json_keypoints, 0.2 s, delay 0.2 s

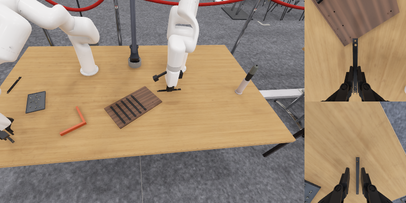R 581 -626 818, 0 0 -100, 78 -63 0, 26. L 355 197 851, 0 0 -100, -100 -5 0, 9. Camera 1005 -18 1514, -63 11 -77, 11 99 6
{"right": {"points": [581.4, -625.8, 938.3, 563.2, -611.4, 818.4, 598.8, -640.1, 818.3]}, "left": {"points": [355.9, 197.6, 971.0, 341.2, 196.6, 851.1, 369.8, 197.9, 851.0]}}

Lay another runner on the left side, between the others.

{"right": {"points": [581.0, -635.0, 915.8, 563.4, -620.7, 795.7, 599.2, -649.2, 795.8]}, "left": {"points": [347.1, 166.5, 967.6, 337.8, 168.6, 847.5, 357.1, 163.3, 847.6]}}
